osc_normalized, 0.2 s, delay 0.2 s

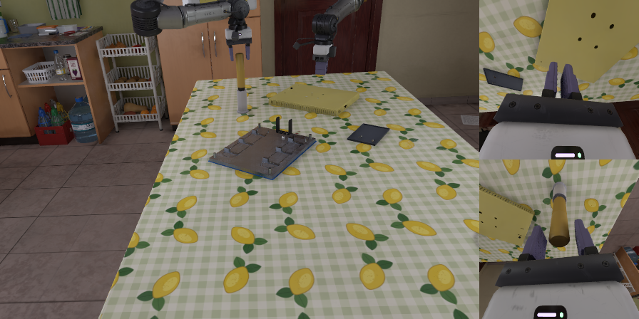R 361 -23 227, 0 0 -100, -21 -98 -1, 50. L 463 274 155, 0 -3 -100, -76 65 -2, 11. Base. Camera 1802 -447 571, -85 23 -47, 29 95 -6

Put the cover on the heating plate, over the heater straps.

[-0.067, 0.010, 0.024, 0.032, 0.002, 0.027, -0.92, -0.132, 0.030, -0.052, -0.069, 0.055, 0.574, -0.30, 0.000, 0.000, 0.000]
